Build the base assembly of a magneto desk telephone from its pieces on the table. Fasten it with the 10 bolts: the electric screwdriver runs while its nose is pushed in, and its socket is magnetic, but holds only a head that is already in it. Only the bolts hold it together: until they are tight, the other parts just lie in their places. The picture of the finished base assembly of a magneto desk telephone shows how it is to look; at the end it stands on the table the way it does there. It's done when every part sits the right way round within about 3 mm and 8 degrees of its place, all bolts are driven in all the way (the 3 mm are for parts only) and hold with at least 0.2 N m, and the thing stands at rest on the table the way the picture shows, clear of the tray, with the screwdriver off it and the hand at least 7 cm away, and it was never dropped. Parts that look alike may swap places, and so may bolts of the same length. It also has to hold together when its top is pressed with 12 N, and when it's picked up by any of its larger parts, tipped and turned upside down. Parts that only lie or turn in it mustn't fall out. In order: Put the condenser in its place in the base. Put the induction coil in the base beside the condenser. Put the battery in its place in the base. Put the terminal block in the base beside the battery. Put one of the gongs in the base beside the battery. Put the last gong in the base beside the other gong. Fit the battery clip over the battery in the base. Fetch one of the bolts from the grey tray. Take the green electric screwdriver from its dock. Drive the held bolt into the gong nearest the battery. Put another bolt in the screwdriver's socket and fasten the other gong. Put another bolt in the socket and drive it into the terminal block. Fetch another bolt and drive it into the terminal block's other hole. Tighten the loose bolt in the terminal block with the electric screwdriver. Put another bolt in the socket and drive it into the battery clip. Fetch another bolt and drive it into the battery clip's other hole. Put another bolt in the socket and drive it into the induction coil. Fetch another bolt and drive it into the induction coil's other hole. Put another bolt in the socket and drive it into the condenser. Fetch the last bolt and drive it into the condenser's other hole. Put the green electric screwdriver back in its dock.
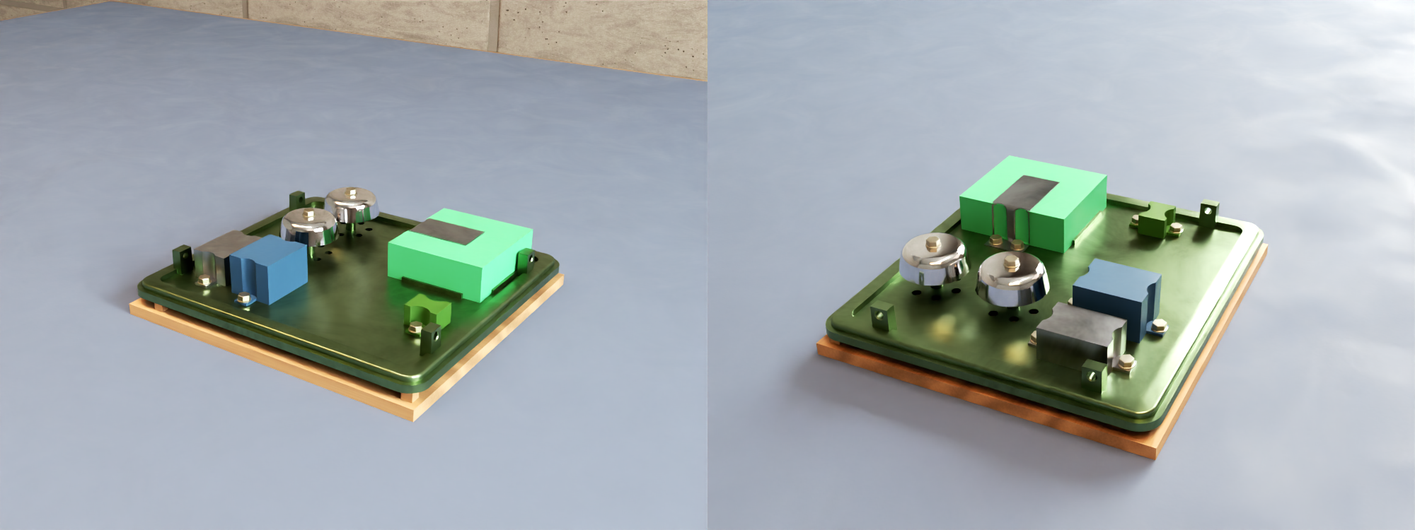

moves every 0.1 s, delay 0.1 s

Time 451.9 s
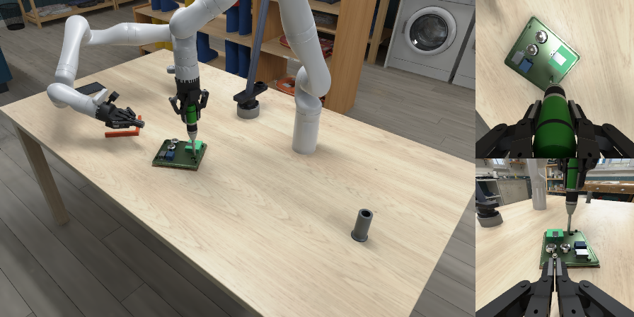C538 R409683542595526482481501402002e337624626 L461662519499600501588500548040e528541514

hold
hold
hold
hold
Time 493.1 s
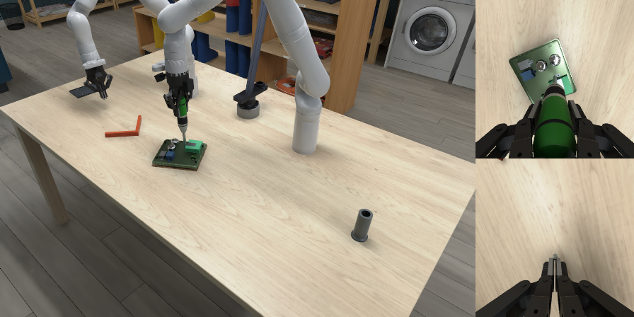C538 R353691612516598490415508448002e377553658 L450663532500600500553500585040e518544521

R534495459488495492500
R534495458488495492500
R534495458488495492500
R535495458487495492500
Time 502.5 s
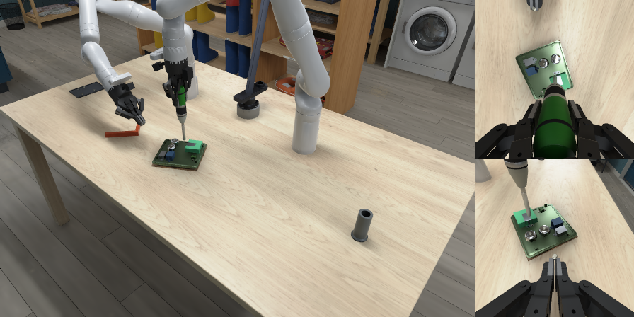C538 R409681544561559447437496423002e345591650 L450653532499600500549500587039e522541523

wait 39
L499498500
L495495501
L488492503
L480488506500499500500
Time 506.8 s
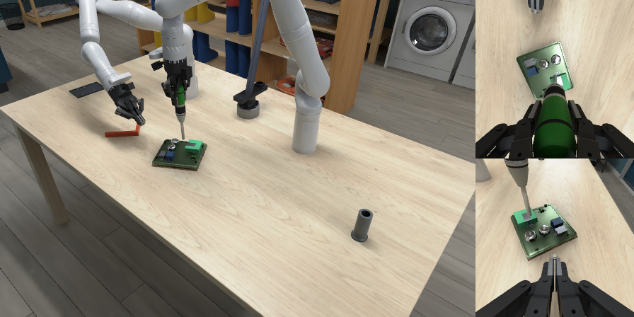C538 R409681544561559447437496423002e345591650 L449652532499600500549500587039e522541523

L473484507500498499500
L467480508500497500500
L464479509
L464479510499498500500
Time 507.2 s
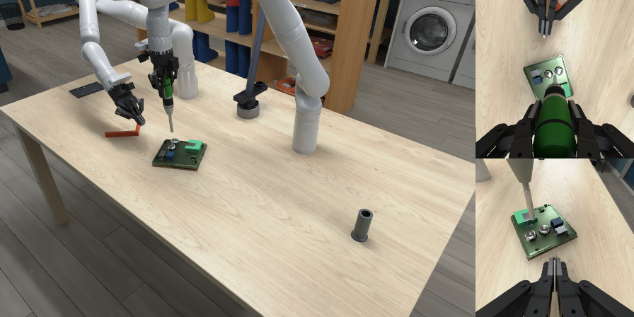C538 R409681544561560448437496423002e345591650 L437645536500600500546500589040e514545524

L465480509499498500500
L467481508500498501500
L469483507500498501500
L472485507500498500500
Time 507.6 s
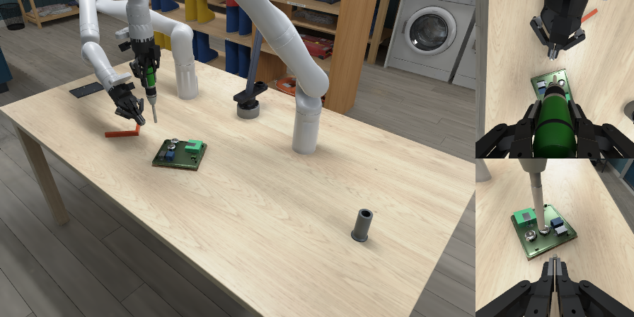C538 R409681544561560448437496423002e345591650 L423637539500600500543500590040e502552527

L476489506500498500500
L481497504
L486505503
L493509502
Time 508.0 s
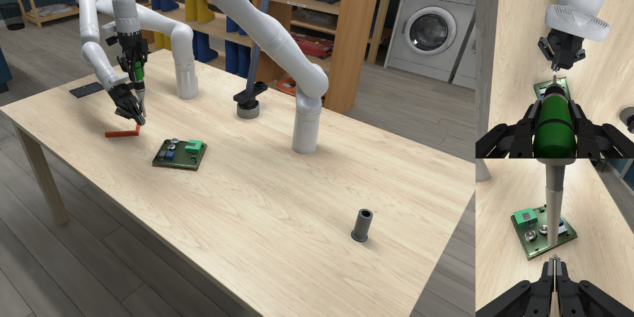C538 R409681544561560448437496423002e345591650 L414634542500600500541500591040e492561530

L497507500
R500499500 L499503500
hold
hold
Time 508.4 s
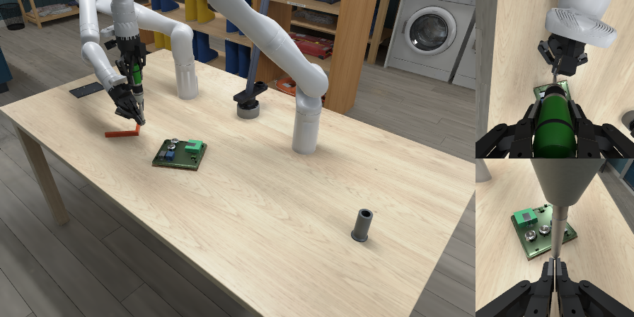C538 R409681544561559447437496423002e345591650 L412637542500600500541500591039e490562530

hold
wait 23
L500499500
L499500500
L499501500
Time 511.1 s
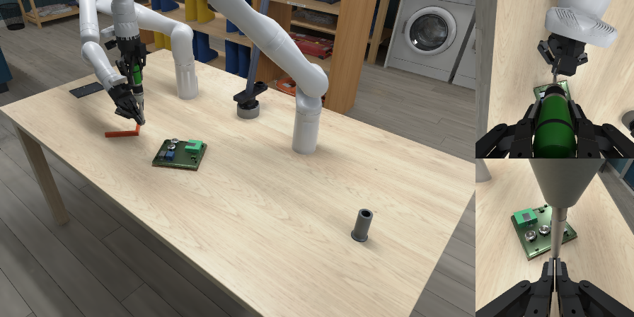C538 R409681544561559447437496423002e345591650 L412637542500600500541500591039e490562530

L500501500
L500500500
L500500500500499500500
L500500500500495500500
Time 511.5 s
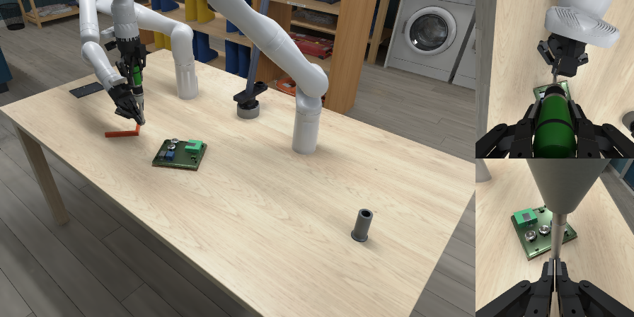C538 R409681544561559447437496423002e345591650 L412638542500600500541500591039e490562530

L500501500500494500500
L500500500500503500500
L500500500500511500500
L500501500500506501500
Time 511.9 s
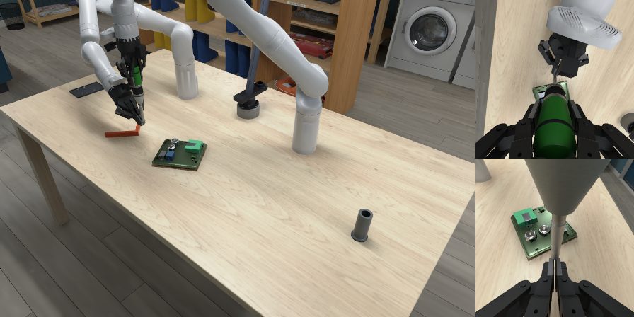C538 R409681544561560447437496423002e345590650 L412639542500600500539500592039e490562530

L500500500500497501500
hold
L500499500500498500500
hold
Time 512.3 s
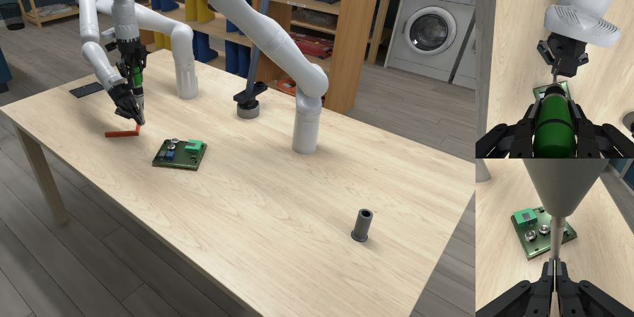C538 R409681544561560447437496423002e345591650 L412639542500600500541500591039e490562530

hold
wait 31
R500501500500500500514
R500501500500500500504
R499499501 L500497500
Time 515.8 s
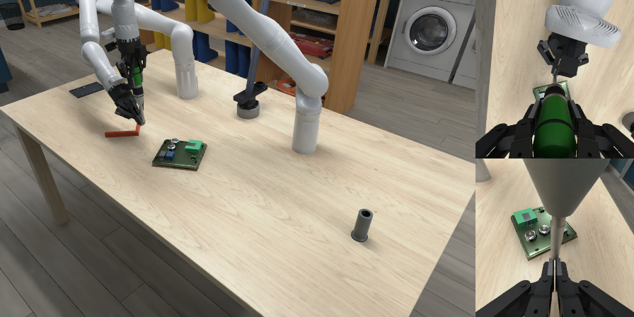C538 R409681544561560447437496423002e345591650 L412639542500600500541500591039e490562530

R494494505 L501491500
R486490512 L504488499
R477489521502502501500 L513494498
R472492530504502502500 L522503496
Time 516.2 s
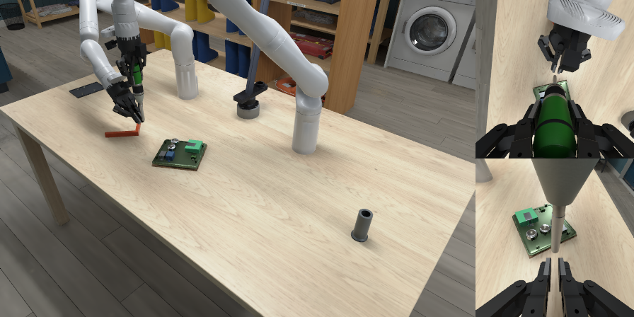C538 R407679546561560447437496423010e346589654 L413637542500600500541500591039e491561530

R467498537506503504500 L528508495
R465505541508504505500 L532508495
R465507543508505506500 L535510494
R464508544509505506500 L537512494
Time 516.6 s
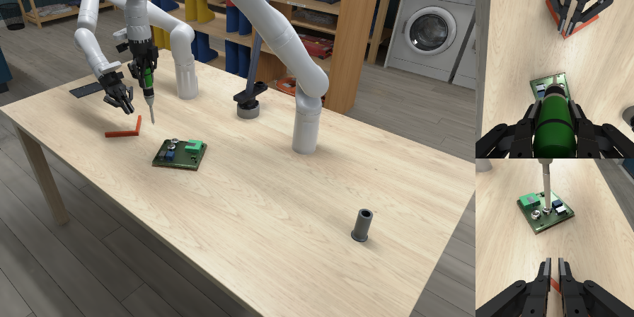C538 R394677561555567450433499426010e353580666 L424640540499600500541501591039e502552527

R464507545509505506500 L539512493
R464507544509504506500 L539512493
R465507544509504506500 L537514493500500500500
R465507543509505506500 L532515495
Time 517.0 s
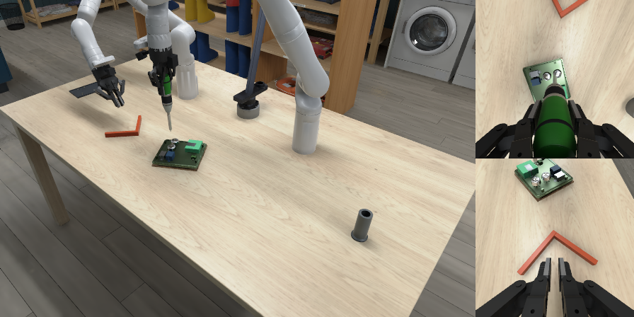C538 R379680579545577454428501431010e362572676 L440646537499600500541501591039e516544525

R465507543509505506500 L524517497
R464507543509505506500 L515519498
R464506543509504506500 L508519498
R464506544509504506500 L503516498
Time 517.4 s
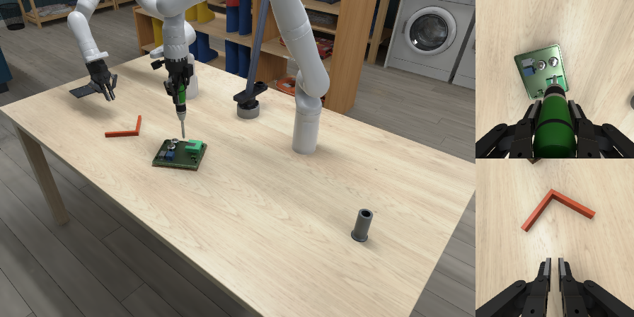C538 R366683595536584460423503436010e369566681 L450652536499600500541500591039e522541525

R464507544509505506500 L500512499
R464507544509505506500 L500509500
R464507544509505506500
R463506543509505506500
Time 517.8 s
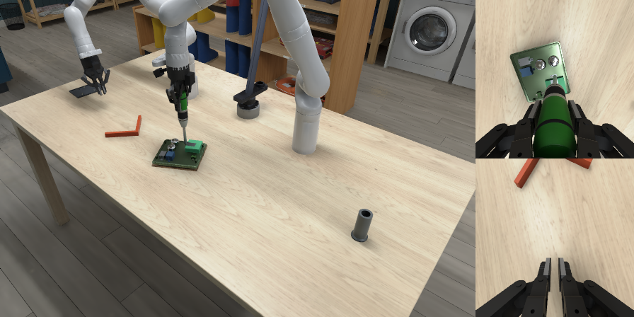C538 R349686616525592470418504443010e373563683 L451660535499600500541500591039e520542524

R464507543508505506500
R463507543508504506500
R464507544509505506500
R464507543509505506500 L500499500
